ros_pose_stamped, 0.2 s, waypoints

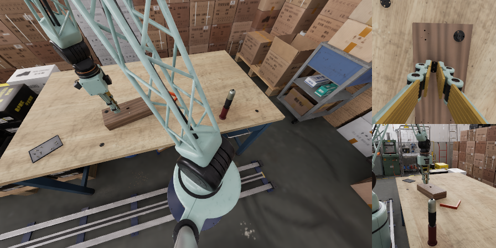R 633 -69 108, -1 -2 -100, 79 -61 1, 13. Base. Camera 17 148 668, 29 -49 -82, -86 -51 0
pose: {position: {x: 0.6335, y: -0.0686, z: 0.1079}, orientation: {x: 0.896, y: 0.443, z: -0.010, w: 0.008}}
gripper: {position: 0.0129}
base: {forward: 0.0000, left: 0.0000, turn_left: 0.000}

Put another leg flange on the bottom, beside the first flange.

pose: {position: {x: 0.6449, y: -0.0224, z: 0.1052}, orientation: {x: 0.876, y: 0.482, z: -0.001, w: -0.001}}
gripper: {position: 0.0072}
base: {forward: 0.0001, left: 0.0000, turn_left: 0.000}
